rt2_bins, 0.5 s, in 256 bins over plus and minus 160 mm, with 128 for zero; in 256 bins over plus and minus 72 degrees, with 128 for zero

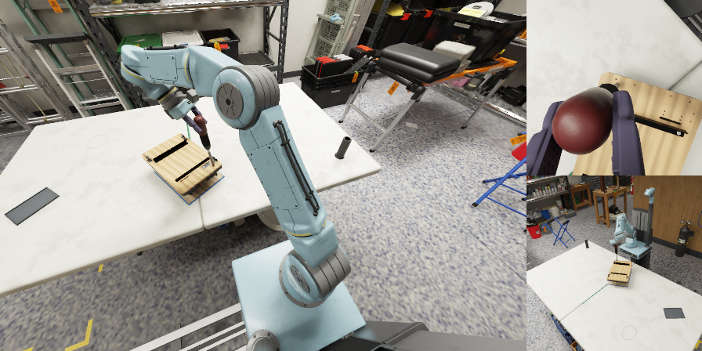R 520 197 297, -28 -43 -86, -84 54 1, 34. Base. Camera 11 159 640, 59 -21 -78, -34 -94 0

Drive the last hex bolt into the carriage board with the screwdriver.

0 128 128 128 128 128 128 164 128 128 128
